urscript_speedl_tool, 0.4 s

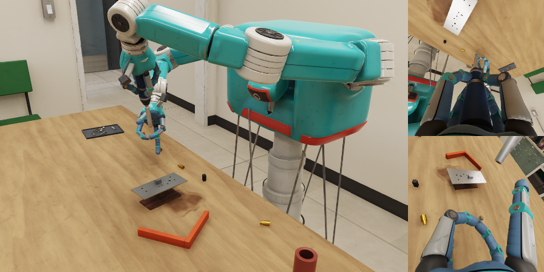R -167 447 1053, -2 54 -84, -97 21 16, 0, tips 0 -5 111, 85 0 118, 0 7 112, -75 0 122. L -153 244 908, 1 87 49, -83 28 -48, 24, tips 0 17 122, 19 0 122, 0 -20 122, -19 0 122. Base. Camera 1315, 0 38 92, 100 -1 0

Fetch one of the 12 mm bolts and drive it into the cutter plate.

speedl(in_tool([0.007, -0.023, 0.071, 0.01, 0.08, -0.03]), a=5) # right
rq_move(255) # right
set_thumb([0.000, 0.000, 0.000]) # right
set_index([0.000, 0.000, 0.000]) # right
set_middle([0.000, 0.000, 0.000]) # right
set_ring([0.000, 0.000, 0.000]) # right
speedl(in_tool([0.000, 0.000, 0.000, 0.00, 0.00, 0.00]), a=5) # left
rq_move(237) # left
set_thumb([0.000, 0.000, 0.000]) # left
set_index([0.000, 0.000, 0.000]) # left
set_middle([0.000, 0.000, -0.003]) # left
set_ring([0.000, 0.000, 0.000]) # left
set_base([0.000, 0.000, 0.000])
